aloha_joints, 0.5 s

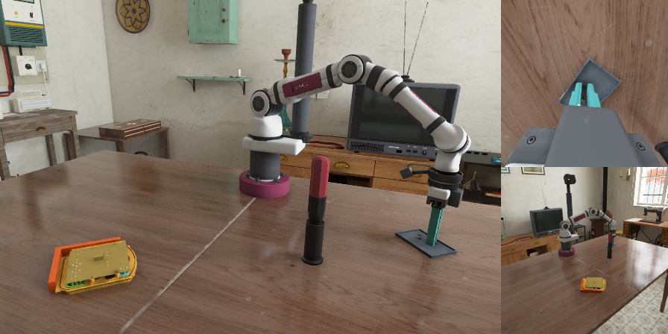R joints -70 63 64 -17 62 -17, 179 492 15, 0 0 -100, 94 -33 0, 10. Camera 1018 343 416, -89 -34 -30, -37 93 2
[-1.226, 1.097, 1.109, -0.293, 1.084, -0.304, 0.13]

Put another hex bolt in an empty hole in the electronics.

[-1.226, 1.084, 1.111, -0.297, 1.096, -0.316, 0.00]
